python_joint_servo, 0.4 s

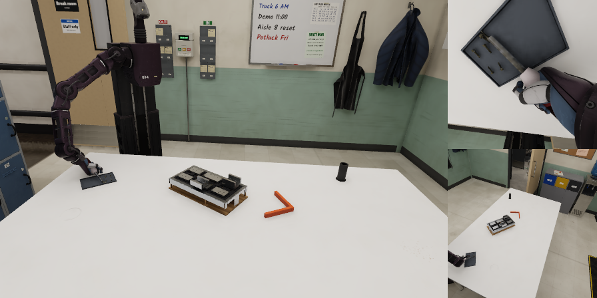R joints 33 66 -98 57 -28 56 -144, 253 -363 23, -7 96 -26, -6 -27 -96, 0, tips 30 53 86, 16 29 60, 4 28 61, -7 24 57, -18 23 56. Torso joints 771. Base. Camera 1540 -703 671, -68 61 -41, 66 75 2
arm.servo_j([0.569, 1.157, -1.712, 0.993, -0.487, 0.976, -2.516])
arm.gripper.move(0.000)
arm.move_thumb(0.030, 0.053, 0.086)
arm.move_index(0.016, 0.029, 0.060)
arm.move_middle(0.004, 0.028, 0.061)
arm.move_ring(-0.007, 0.024, 0.057)
arm.move_little(-0.018, 0.023, 0.056)
torso.move(0.771)
base.move(0.000, 0.000, 0.000)

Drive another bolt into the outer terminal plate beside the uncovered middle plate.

arm.servo_j([0.471, 1.146, -1.536, 0.970, -0.600, 1.017, -2.462])
arm.move_thumb(0.029, 0.055, 0.085)
arm.move_index(0.017, 0.039, 0.046)
arm.move_middle(0.004, 0.037, 0.046)
arm.move_ring(-0.008, 0.036, 0.046)
arm.move_little(-0.020, 0.034, 0.036)
torso.move(0.772)
